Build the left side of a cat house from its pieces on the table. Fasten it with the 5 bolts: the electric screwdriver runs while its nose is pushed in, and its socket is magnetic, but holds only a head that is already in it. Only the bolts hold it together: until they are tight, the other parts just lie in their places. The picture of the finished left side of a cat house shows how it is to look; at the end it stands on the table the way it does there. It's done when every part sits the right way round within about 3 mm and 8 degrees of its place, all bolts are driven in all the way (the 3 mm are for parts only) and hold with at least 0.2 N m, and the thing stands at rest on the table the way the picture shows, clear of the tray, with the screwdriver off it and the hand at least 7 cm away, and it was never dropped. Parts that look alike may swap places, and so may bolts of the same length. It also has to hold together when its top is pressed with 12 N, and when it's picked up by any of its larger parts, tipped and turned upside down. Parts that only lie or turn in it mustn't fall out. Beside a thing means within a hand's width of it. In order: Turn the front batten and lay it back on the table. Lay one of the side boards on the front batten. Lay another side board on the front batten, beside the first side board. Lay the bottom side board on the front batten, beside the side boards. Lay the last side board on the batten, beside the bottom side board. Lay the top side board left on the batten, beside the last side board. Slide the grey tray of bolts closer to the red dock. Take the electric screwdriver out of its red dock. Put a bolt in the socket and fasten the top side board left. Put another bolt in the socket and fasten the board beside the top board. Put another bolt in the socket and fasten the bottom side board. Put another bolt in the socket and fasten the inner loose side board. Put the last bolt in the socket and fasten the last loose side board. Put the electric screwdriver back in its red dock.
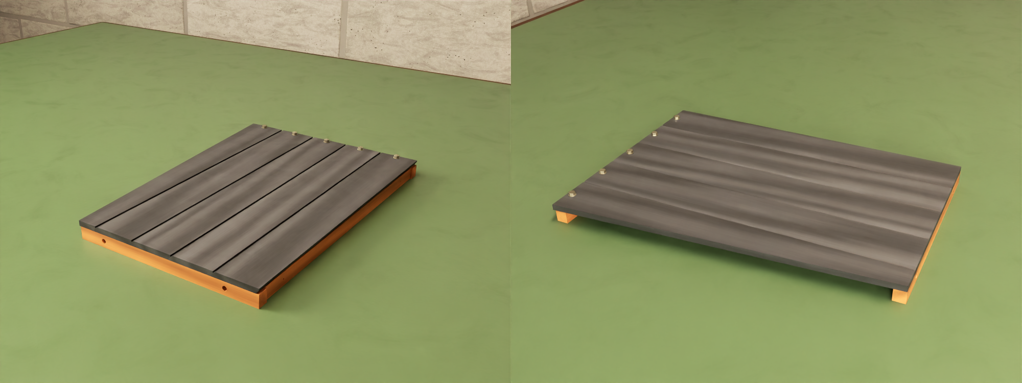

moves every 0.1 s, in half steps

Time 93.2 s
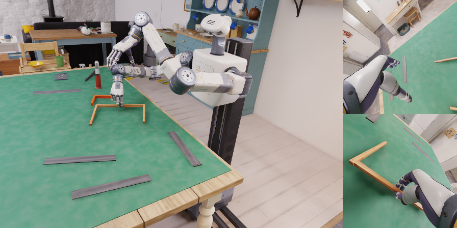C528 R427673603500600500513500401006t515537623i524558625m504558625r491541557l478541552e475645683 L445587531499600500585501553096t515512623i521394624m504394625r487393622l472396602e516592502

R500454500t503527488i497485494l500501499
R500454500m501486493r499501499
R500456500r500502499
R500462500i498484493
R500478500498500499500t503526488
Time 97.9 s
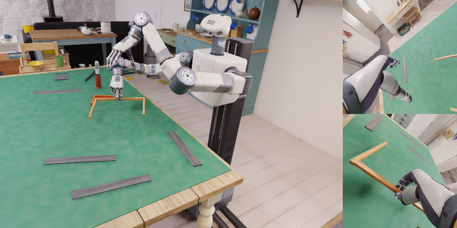C528 R427662603500600499512499401006t514536624i523558625m504557625r490543556l478542551e472642683 L445587531499600500585501553096t515512623i521394624m504394625r487393622l472396602e516592502

R502502501500504500500
R505504498499508502500
R510508498499514502500t502526489
R513512495499520502500i498485493
R518520494499526502500
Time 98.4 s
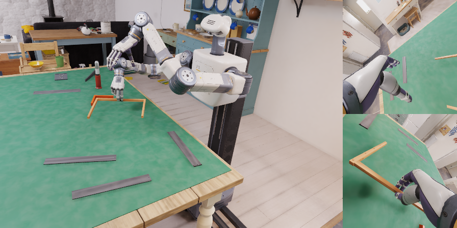C528 R429664603499600499506499400006t514536624i523557625m504557625r490543556l478542551e474642686 L445587531499600500585501553096t515512623i521394624m504394625r487393622l472396602e516592502

R522524494497532503500
R525526493497536503500i497487494m502485491e536510528
R527526492497538503500t503527488
R525526491497538503500
R525528491498536504500t504527488m496486492
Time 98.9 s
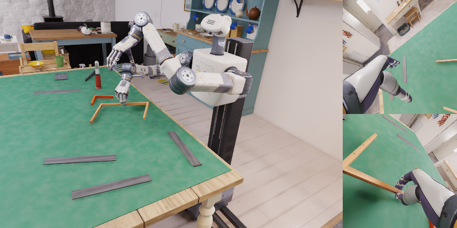C528 R435671600496600497473496404005t511536624i524555624m510558625r490543556l478542551e483644692 L445587531499600500585501553096t515512623i521394624m504394625r487393622l472396602e516592502

R525528491498536504500t506527489i497489496m495485492
R525526493497536503500t508526489i497490496m495484491
R525526493497538503500t510526489m497483491
R525528493498536504500
R525528491498536504500i498488495
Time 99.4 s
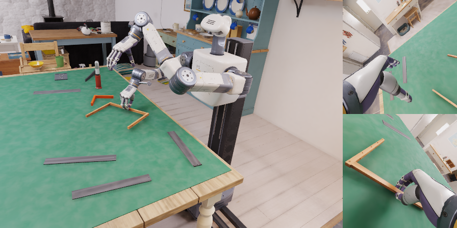C528 R441677598492600497445493417006t514535624i523557625m503557624r490543556l478542551e490650694 L445587531499600500585501553096t515512623i521394624m504394625r487393622l472396602e516592502

R525528491498538504500t505528488i497486494m502486492
R525526491497538503500m503488493
R528532490497536501500t504527488
R528538490498532499500t507528487m502486493
R528544490499528497500t510526489
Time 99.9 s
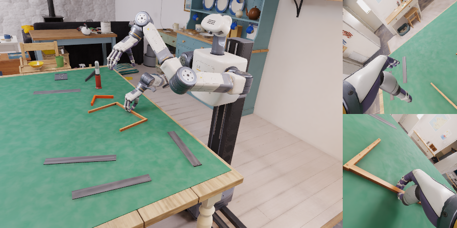C528 R445680597486599497422487439004t506539622i522558625m508560625r490543556l478542551e497661688 L445587531499600500585501553096t515512623i521394624m504394625r487393622l472396602e516592502

R525546491500520496500
R525548493503512493500t512524490i499486494
R522550494504504491500
R520548493505500489500
hold
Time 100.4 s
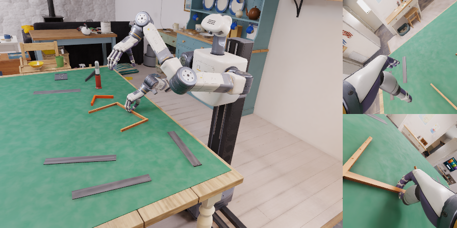C528 R446680596483598497415483450003t504542621i521559625m509562626r490543556l478542551e501666684 L446587531498600500585501553096t515512623i521394624m504394625r487393622l472396602e516592502

hold
hold
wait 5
R518542493 L494496498
R518530493e513488499 L494484498
R518512494e513470499 L497468497
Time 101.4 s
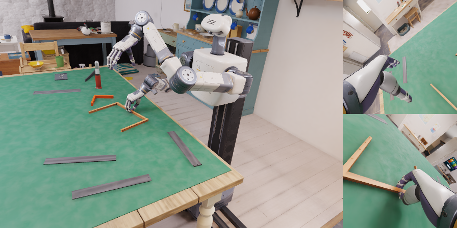C528 R447680596484599497415485450003t505542621i522558624m509562626r490543556l478542551e501666684 L445585531499600500585501553096t515512623i521394624m504394625r487393622l472396602e516590503

R514490497e513452501 L499454497
R507464499e506442502 L501444498e500444500
R500440500i499487495m496483493e500430500 L500434500e500434500
R498428499e501422498 L499430502e498430499
R500430500e507420499 L500432500e499432497
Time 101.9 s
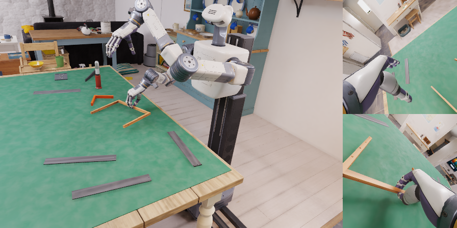C528 R449670596488599498415489449004t507540622i523557625m507561627r490543556l478542551e501653684 L445570531499600500585501553096t515512623i521394624m504394625r487393622l472396602e516575503

R500434500t510524489m498482491e514418497 L500436500e497436497
R499442497e519422497 L500442500e496442494
R499454497e522430494 L500456500e496454494
R499468497t509524489e524444495 L500470500e494470493
Re524462495
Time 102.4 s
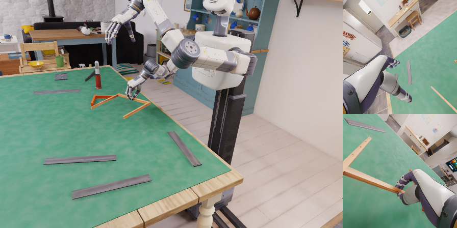C528 R449657596488599498415489448004t507540622i524557625m507562627r490543556l478542551e500640684 L445558531499600500585501553096t515512623i521394624m504394625r487393622l472396602e516562503

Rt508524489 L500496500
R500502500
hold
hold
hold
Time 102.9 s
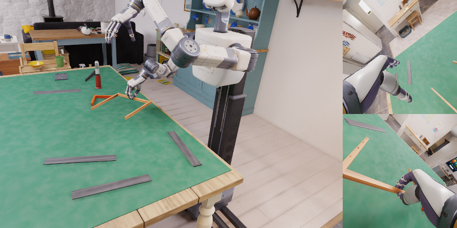C528 R449657596488599499415489448004t506540622i524556624m507562627r490543556l478542551e502637684 L445557531499600500585501553096t515512623i521394624m504394625r487393622l472396602e516561502

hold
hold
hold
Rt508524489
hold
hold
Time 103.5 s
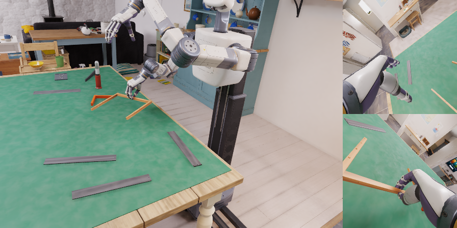C528 R449656596488599499415489448004t506540622i524556624m507562627r490543556l478542551e502637684 L445557531499600500585501553096t515512623i521394624m504394625r487393622l472396602e516561502

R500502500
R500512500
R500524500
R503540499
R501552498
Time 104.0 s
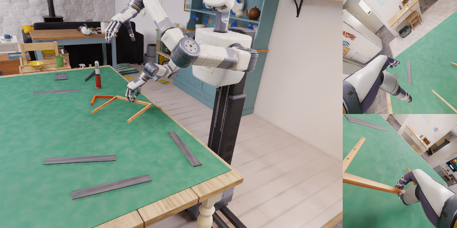C528 R449662595488599499415490448003t505540621i524556624m507562627r490543556l478542551e504638684 L445557531499600500585501553096t515512623i521394624m504394625r487393622l472396602e516561502

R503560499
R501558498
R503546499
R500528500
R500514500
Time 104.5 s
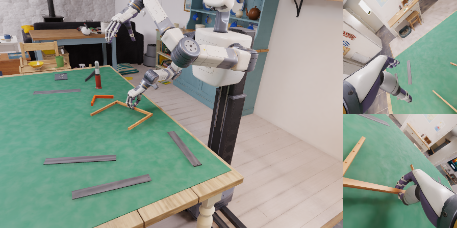C528 R449674595488599499415489448003t505540622i524555624m507561627r490543556l478542551e509640684 L445557531499600500585501553096t515512623i521394624m504394625r487393622l472396602e516561502

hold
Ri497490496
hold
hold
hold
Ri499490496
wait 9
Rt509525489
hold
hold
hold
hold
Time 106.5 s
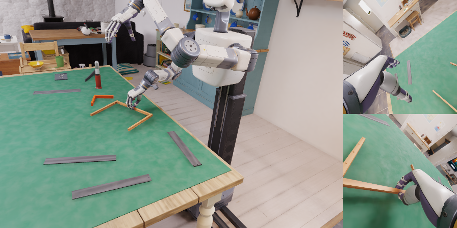C528 R449674595488599499415489448004t505540622i522556624m507561627r490543556l478542551e510640684 L445557531499600500585501553096t515512623i521394624m504394625r487393622l472396602e516561502

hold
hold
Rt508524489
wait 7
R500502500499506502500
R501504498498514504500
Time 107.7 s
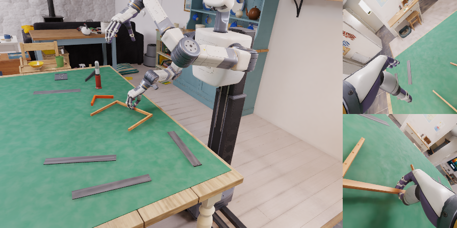C528 R449674595488599499415489449003t504540621i522555624m507561627r490543556l478542551e510641684 L445557531499600500585501553096t515512623i521394624m504394625r487393622l472396602e516561502

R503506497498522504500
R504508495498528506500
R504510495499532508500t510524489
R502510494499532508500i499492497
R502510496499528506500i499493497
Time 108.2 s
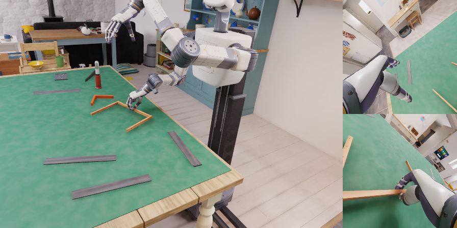C528 R449676594482598500407483469002t502540621i522553624m507561627r490543556l478542551e519649675 L445557531499600500585501553096t515512623i521394624m504394625r487393622l472396602e516561502

R501512498499524506500m498482490
R503514499498518504500t512524489
R503514499499510502500t507515495i499496498m499489495
R500510500t501503500i500499500m500498500
R498508499t500498500i500502500m500501500
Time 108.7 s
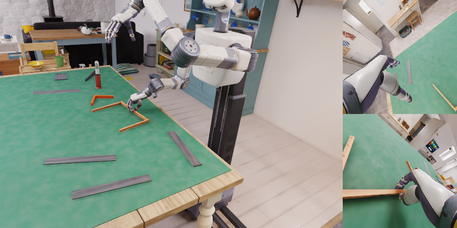C528 R449679594479598502403480484003t502540621i522554624m507562626r490543556l478542551e524652669 L445557531499600500585501553096t515512623i521394624m504394625r487393622l472396602e516561502

Rt500497500i500504500m500504500
Rt503492500i500509500m500507499r500499501l500499501
Rt508484502i501514501m499512499r500499502l500500503
Rt510486502i501512501m499507499r500498506l500499503
Rt508491502i501508501m499502499r500499504l501498506
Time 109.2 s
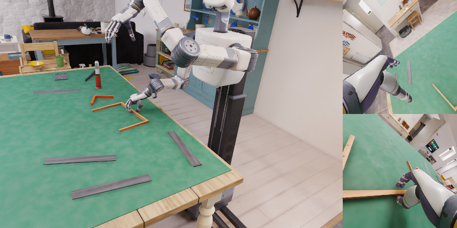C528 R449679594479598502403480484025t507528622i523565624m507572626r490542557l478541553e524652669 L445557531499600500585501553096t515512623i521394624m504394625r487393622l472396602e516561502

R503502499t508494502
Rt508495502r500498503l500500503
Rt508494502i500501500r500498503l500500502
Rt508494501r500499503
Rt507494501r500500502
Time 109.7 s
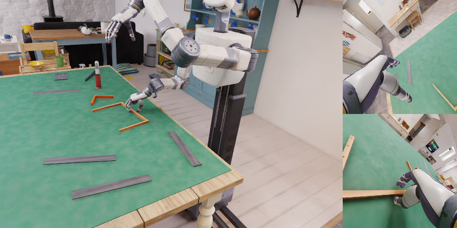C528 R449679594479598502403480484032t514524624i523571625m506572625r490539564l478539559e524652669 L445557531499600500585501553096t515512623i521394624m504394625r487393622l472396602e516561502

Rt506494501
Rr500501501
Rr500501501
hold
hold
hold
Rt504494501
hold
Rt503494501
hold
hold
Rt503494502
Rt502494502
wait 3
Rt502493500
hold
hold
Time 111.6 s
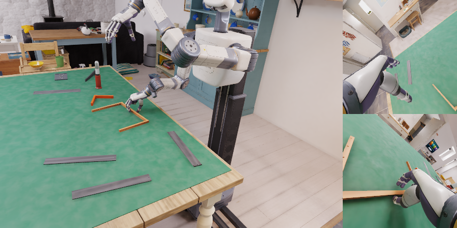C528 R449678594479598502403480484034t516522625i523571625m506572625r490540566l478539559e524652669 L445557531499600500585501553096t515512623i521394624m504394625r487393622l472396602e516561502

hold
hold
Rt501493500
hold
Rt501493501
hold
hold
hold
Rt501493501
hold
hold
hold
hold
hold
hold
hold
hold
Rt500493501
hold
hold
R502508501
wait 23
Rt500493500
hold
hold
Rt500493501
hold
hold
hold
hold
hold
hold
hold
hold
hold
hold
hold
hold
hold
hold
hold
hold
Rt500494501
hold
hold
hold
hold
hold
hold
hold
hold
Rt500495501
hold
hold
hold
hold
Rt500494501
hold
hold
hold
hold
hold
hold
hold
hold
hold
hold
hold
hold
hold
hold
hold
hold
hold
hold
hold
hold
hold
hold
R502504501
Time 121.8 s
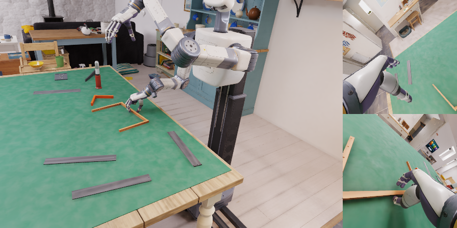C528 R449678594479598502403480484034t515523625i523571625m506572625r490540566l478539559e524652669 L445557531499600500585501553096t515512623i521394624m504394625r487393622l472396602e516561502

R502496501
R501482503t499494500
R498468504t499496499i500502500m500501500e490492504
R487456514t500499499i500505500m500504500
R474452526500496500500t500501499
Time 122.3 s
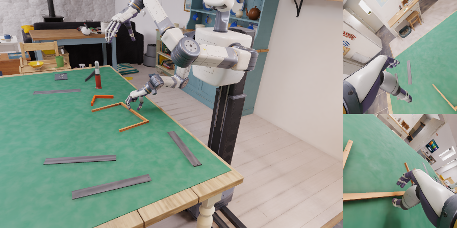C528 R449673595479598502403480484041t514517624i523573625m506573625r490540566l478539559e522651670 L445556531499600500585501553096t515512623i521394624m504394625r487393622l472396602e516561502

R455456544501494498500t501501500
R439460557499492497500
R430466568500492496500
R427468573500492496500
R428470576502492496500
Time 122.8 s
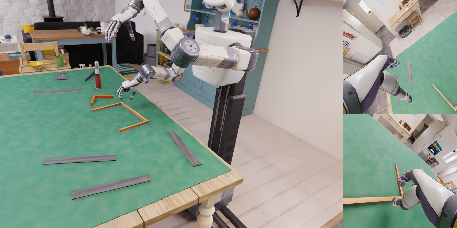C528 R436664607481598501404482478043t515517624i523576625m506576625r490540566l478539559e512642682 L445557531499600500585501553096t515512623i521394624m504394625r487393622l472396602e516561502

R429470579501490498500e464440563
R434474583499490497500
R441480588500492496500
R450488592500492496500
R457492597502492496500
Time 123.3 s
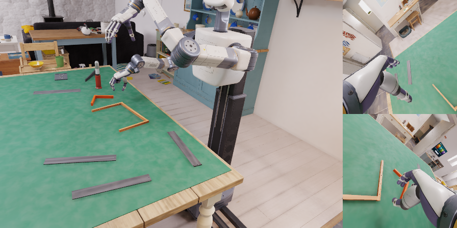C528 R418657630485599500406486470043t515518624i523576625m506576625r490540566l478539559e506628697 L445557531499600500585501553096t515512623i521394624m504394625r487393622l472396602e516561502

R463494602501490498500
R467496603499490497500
R468496601500492496500
R467496603502492496500
R467496603502492496500
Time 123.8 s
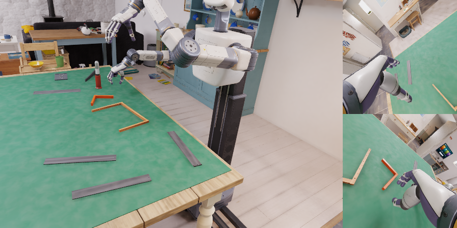C528 R410656653488599499408489463043t515518624i523576625m506576625r490540566l478539559e509615707 L445557531499600500585501553096t515512623i521394624m504394625r487393622l472396602e516561502

R471498603500492496500
R477500605500492496500
R485506607501490498500
R494510606501490498500
R502514607502492496500
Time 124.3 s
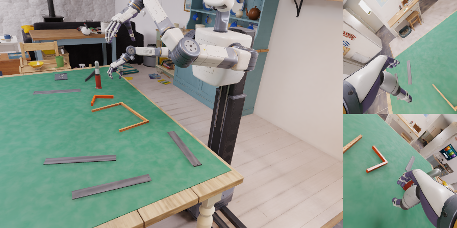C528 R405657683491600498411491455043t515518624i523576625m506576625r490540566l478539559e510611709 L445557531499600500585501553096t515512623i521394624m504394625r487393622l472396602e516561502

R506516607502494496500
R508518610502492496500
R508518608502492496500
R508518608502492496500
R510518600501492498500
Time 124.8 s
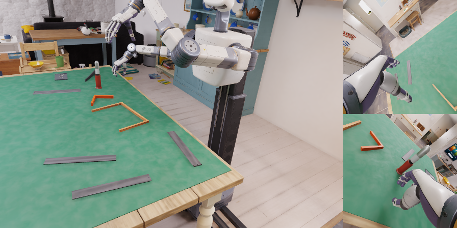C528 R407661707495600498414494450043t515518624i523576625m506576625r490540566l478539559e507610709 L445557531499600500585501553096t515512623i521394624m504394625r487393622l472396602e516561502

R508516588501494498500
R506512568501496498500
R504508547
R502504525503498499500
hold
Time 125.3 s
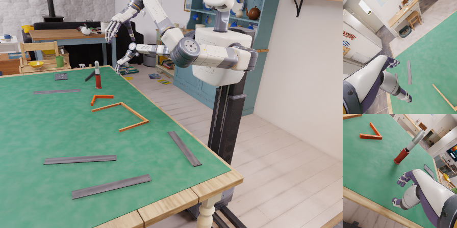C528 R408664726496600498416496446043t515518624i523576625m506576625r490540566l478539559e500608707 L445557531499600500585501553096t515512623i521394624m504394625r487393622l472396602e516561502

R499500502
hold
hold
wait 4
B500499501
B500496504
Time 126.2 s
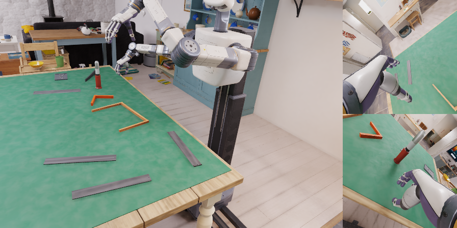C528 R408664726496600498416496446043t515518624i523576625m506576625r490540566l478539559e500608707 L445557531499600500585501553096t515512623i521394624m504394625r487393622l472396602e516561502

B500491509
B500486513
B500482517
B500479520
B499474524
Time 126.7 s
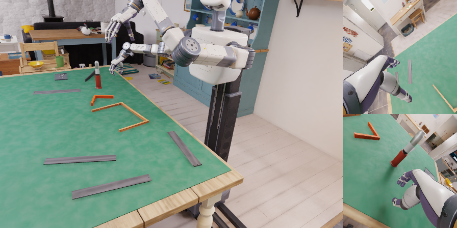C528 R396664723497600498419496441043t515518624i523576625m506576625r490540566l478539559e490608710 L444557531499600500582501558096t515512623i521394624m504394625r487393622l472396602e517561506

B498470529
B497465533
B497461536
B495457538
B493453542
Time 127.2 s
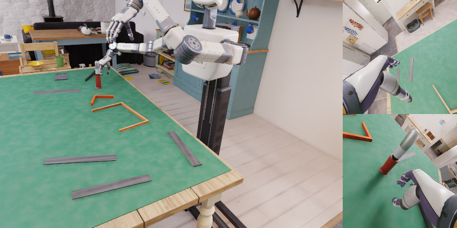C528 R374664717497600498427496432043t515518624i523576625m506576625r490540566l478539559e468608715 L444557532499600500575501567096t515512623i521394624m504394625r487393622l472396602e520561516

B491449545
B489446547
L499500502 B486443549
B483440552
B480437555
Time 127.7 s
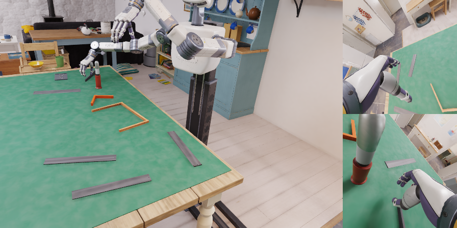C528 R341664707497600497442496419043t515518624i523576625m506576625r490540566l478539559e437608722 L447557539498600500560501580096t515512623i521394624m504394625r487393622l472396602e523561535

B476435556
B473435556
B469433559
B465434560
B462435560
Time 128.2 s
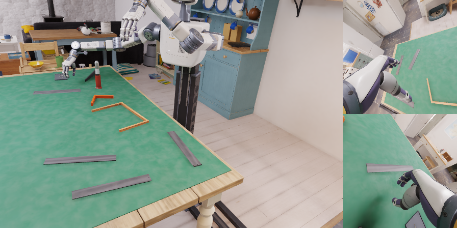C528 R316664696498600497458496409043t515518624i523576625m506576625r490540566l478539559e403608730 L451557552499600500543501590096t515512623i521394624m504394625r487393622l472396602e527561565

B459435560
B457437560
B454440560
B451443560
B451447558
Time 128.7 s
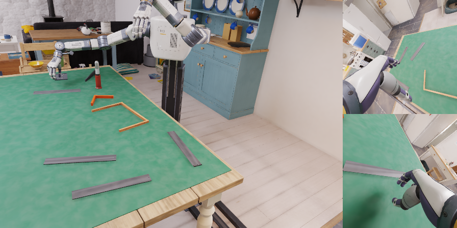C528 R296664684499600497479496402043t515518624i523576625m506576625r490540566l478539559e373608736 L460557573499600499522501597096t515512623i521394624m504394625r487393622l472396602e531561603

B449449558
B449454556
B449457554
B450461552
B451466550
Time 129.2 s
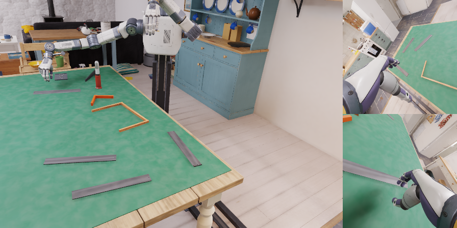C528 R287664672499600496500496400043t515518624i523576625m506576625r490540566l478539559e352608739 L470557598499600499502501600096t515512623i521394624m504394625r487393622l472396602e534561642

B453470548
B455473545
B458477542
B461481539
B464483536
